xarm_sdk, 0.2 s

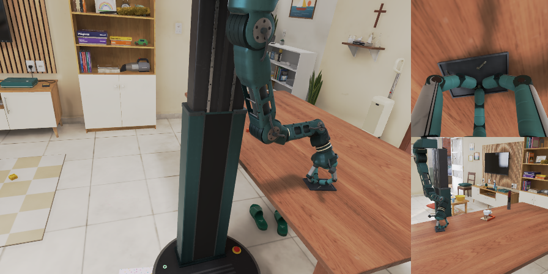R 74 425 3, 0 0 -100, -81 -59 0, 14, tips 0 -15 137, 13 8 136, -13 8 136. Base. Camera 772 -365 627, -84 32 -44, 32 94 8
arm.set_servo_cartesian([73.8, 425.0, 3.1, -179.9, 0.0, -53.9])
arm.set_gripper_position(80)
arm.move_thumb(0.0, -15.4, 136.5)
arm.move_index(13.1, 7.6, 136.2)
arm.move_middle(-13.1, 7.6, 136.1)
base.move(0.0, 0.0, 0.0)

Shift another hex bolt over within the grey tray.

arm.set_servo_cartesian([74.5, 423.9, 1.0, -179.9, -0.1, -53.9])
arm.move_thumb(0.0, -15.3, 136.6)
arm.move_index(13.4, 7.6, 136.4)
arm.move_middle(-13.1, 7.4, 136.2)
base.move(0.1, 0.0, 0.0)
